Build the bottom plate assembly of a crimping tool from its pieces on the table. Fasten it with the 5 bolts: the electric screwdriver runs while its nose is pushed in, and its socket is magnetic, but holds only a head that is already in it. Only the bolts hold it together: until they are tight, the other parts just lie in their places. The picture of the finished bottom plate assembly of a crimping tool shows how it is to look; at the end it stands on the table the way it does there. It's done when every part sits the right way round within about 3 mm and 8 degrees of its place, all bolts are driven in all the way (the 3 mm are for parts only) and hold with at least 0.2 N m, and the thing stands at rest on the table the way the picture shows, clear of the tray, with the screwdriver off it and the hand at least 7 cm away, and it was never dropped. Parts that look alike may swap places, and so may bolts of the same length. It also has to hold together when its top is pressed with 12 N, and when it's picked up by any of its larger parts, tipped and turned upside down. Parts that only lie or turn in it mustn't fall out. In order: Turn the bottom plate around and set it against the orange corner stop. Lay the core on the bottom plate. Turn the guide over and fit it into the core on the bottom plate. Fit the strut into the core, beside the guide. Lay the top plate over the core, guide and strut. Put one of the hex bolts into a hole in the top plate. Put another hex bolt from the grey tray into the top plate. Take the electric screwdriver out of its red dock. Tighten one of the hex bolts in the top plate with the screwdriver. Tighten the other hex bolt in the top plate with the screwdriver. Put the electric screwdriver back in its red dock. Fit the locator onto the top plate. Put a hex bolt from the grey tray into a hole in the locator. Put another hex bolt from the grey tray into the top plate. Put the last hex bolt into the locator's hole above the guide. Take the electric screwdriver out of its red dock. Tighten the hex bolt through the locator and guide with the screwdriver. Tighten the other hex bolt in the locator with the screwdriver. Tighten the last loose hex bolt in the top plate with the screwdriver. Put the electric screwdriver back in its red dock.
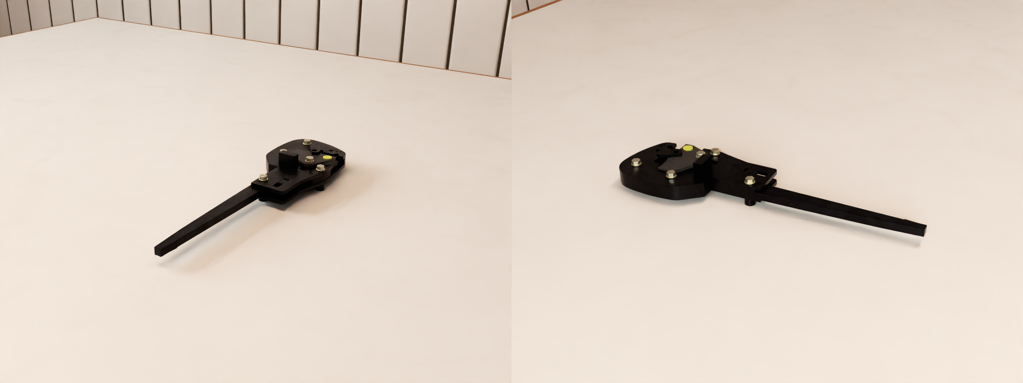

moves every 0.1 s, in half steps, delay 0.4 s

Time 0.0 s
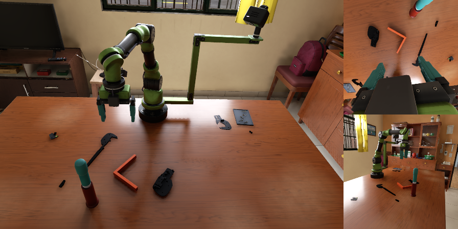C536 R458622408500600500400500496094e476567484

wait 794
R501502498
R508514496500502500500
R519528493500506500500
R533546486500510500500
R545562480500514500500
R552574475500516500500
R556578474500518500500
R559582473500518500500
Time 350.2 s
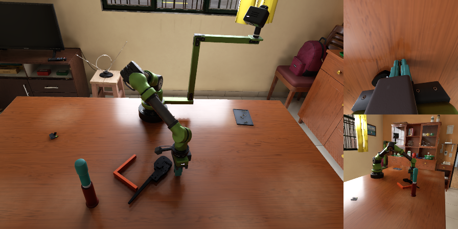C536 R516693405499600500521501402008e466597450

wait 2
R500502500
R500504500
R500504500
R500504500
R500500500
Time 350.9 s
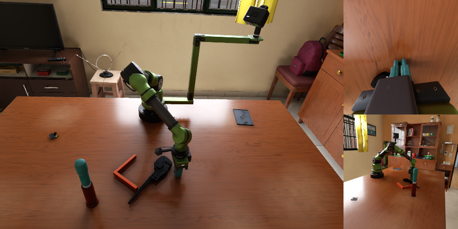C536 R516693405499600500521500402008e466597449

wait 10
R500500500500500500514
R500500500500500500508
hold
hold
hold
hold
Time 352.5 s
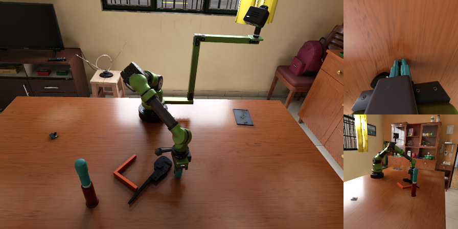C536 R516694404499600500521500402008e466597449

hold
hold
hold
hold
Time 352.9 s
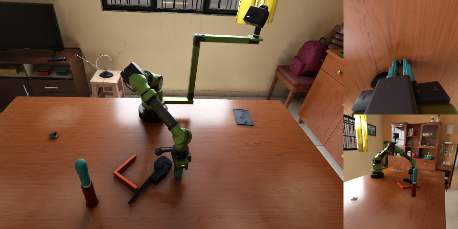C536 R516694404499600500521500402016e466597449

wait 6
R500496500
R500484500499500504500
R502476501498500512500
R504480501494500526500
R504486501491500539506
R506488502489500551500
R506486502488500555516
R509484502487500557500
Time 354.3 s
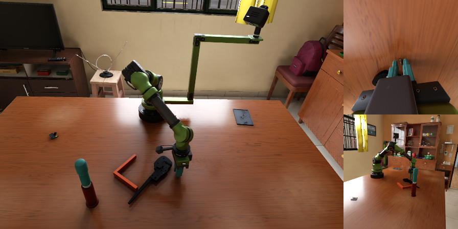C536 R516691405495600500521501402016e468595450

R509484502488498558504
R509484502489498556500
R509486502488500552500e590540505
R509488502490500544500
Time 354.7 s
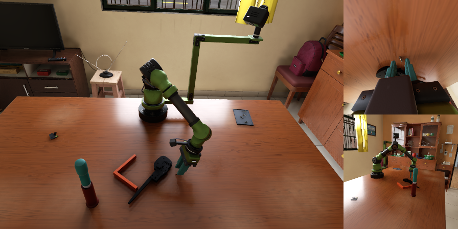C536 R517687405457590491521500402032e493593451

R507490501492500535500
R504490501495500525500
R504494501497500516500
hold
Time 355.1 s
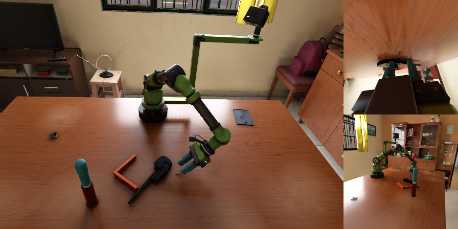C536 R519684405429568485521500402036e509599452

R502500501499498502500
hold
R500500500500500500500
hold
